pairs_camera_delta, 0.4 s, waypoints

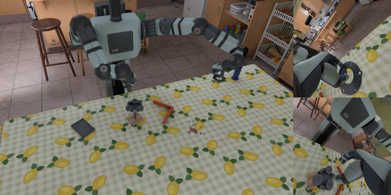R -90 -45 1020, -1 72 69, 21 -67 71, 45, tips 12 10 105, 20 67 105, 6 67 105, -8 34 55. L 414 -124 1236, -3 72 70, 53 60 -60, 0, tips 15 -31 91, 16 -46 91, 6 -38 53, -8 -36 47. Base. Camera 882, 1 -74 -68

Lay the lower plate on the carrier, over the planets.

R: position x=+0 y=+0 z=+0 rotation rx=+0.0 ry=-0.1 rz=+0.1 grip=+1 thumb thumb_x=+0 thumb_y=+0 thumb_z=+0 index index_x=+0 index_y=+0 index_z=-1 middle middle_x=+0 middle_y=+0 middle_z=+0 ring ring_x=+0 ring_y=+1 ring_z=-1 | L: position x=+0 y=+0 z=+0 rotation rx=+0.0 ry=-0.6 rz=+0.4 thumb thumb_x=+1 thumb_y=-7 thumb_z=-4 index index_x=+1 index_y=+5 index_z=-2 middle middle_x=+0 middle_y=+0 middle_z=+0 ring ring_x=+0 ring_y=+0 ring_z=+0 | base forward=-18 left=-65 turn_left=-0.1
